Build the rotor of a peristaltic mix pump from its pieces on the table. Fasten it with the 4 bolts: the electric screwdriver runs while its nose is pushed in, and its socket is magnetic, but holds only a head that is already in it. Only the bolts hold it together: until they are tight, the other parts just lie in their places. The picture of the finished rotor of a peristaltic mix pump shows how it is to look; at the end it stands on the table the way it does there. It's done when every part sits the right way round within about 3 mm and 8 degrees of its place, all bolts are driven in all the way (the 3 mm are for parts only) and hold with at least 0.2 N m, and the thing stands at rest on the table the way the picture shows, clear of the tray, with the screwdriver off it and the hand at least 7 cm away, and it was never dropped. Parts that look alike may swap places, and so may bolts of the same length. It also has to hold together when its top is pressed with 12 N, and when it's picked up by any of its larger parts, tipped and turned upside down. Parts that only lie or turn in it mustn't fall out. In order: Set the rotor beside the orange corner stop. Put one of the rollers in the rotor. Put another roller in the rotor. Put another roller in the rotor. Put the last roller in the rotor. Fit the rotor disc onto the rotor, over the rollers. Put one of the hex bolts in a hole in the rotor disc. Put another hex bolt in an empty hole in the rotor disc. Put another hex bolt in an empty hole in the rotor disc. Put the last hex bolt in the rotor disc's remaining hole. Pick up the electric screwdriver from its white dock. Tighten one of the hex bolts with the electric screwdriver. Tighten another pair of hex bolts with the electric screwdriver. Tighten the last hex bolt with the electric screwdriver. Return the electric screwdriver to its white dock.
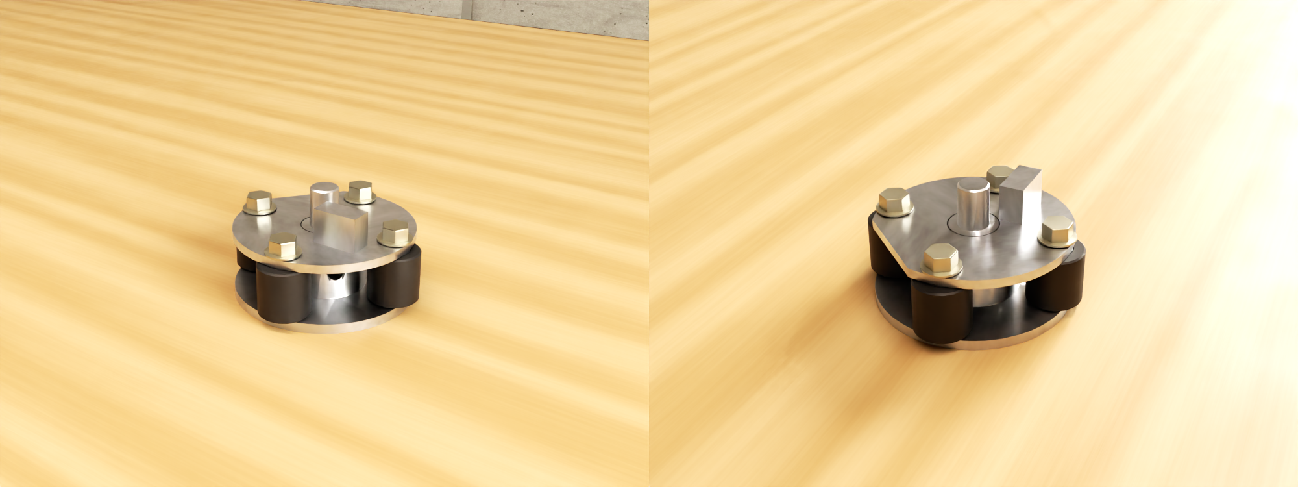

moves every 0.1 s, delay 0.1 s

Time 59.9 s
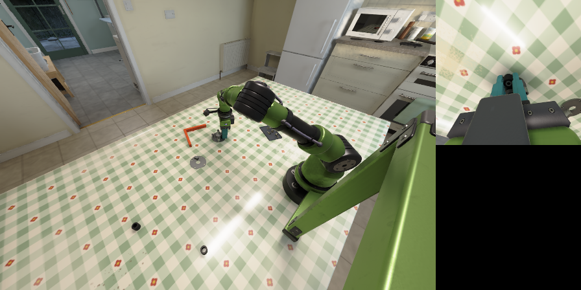C546 R506632391502600500508500400028e519541322

hold
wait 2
R500495500
R500488500
R501480501
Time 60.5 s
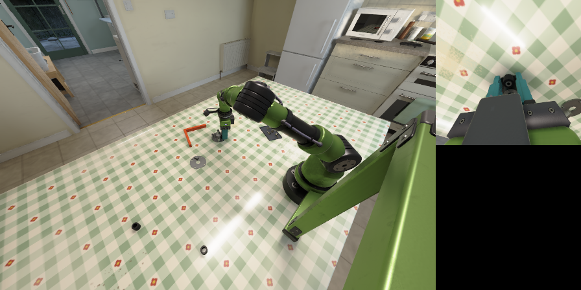C546 R506630391502600501508500400032e520540321

R502474501
R507476502500499500500
R513484502499497500510
R526490504499495500500
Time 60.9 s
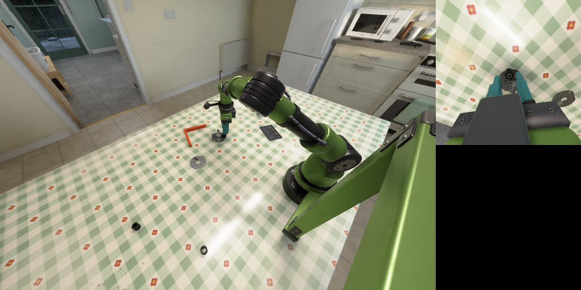C546 R508621392502600501509500400032e524534321

R539492505500493500500
R547492506500491500500
R549492508500490500500
R550492509500490500500e519483513
